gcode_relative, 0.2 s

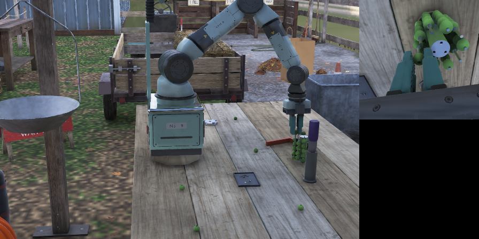R 465 -94 128, 2 -5 -100, 100 3 2, 16. Camera -119 -1804 694, 7 96 -28, 100 -8 0

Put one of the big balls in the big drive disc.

G91 G1 X0.3 Y-0.4 Z-0.8 A1.8 B0.3 C0.0 S0.3
